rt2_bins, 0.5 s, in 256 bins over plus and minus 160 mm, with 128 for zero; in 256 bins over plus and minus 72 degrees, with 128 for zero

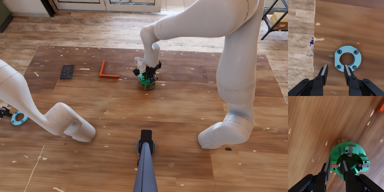R 376 -5 112, 0 1 -100, 89 46 1, 30. L 121 781 70, 0 0 -100, 12 -99 0, 41. Camera -97 3 806, 45 2 -89, 5 -100 0

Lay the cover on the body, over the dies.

0 127 127 130 128 128 128 165 129 127 128 128 128 129 134
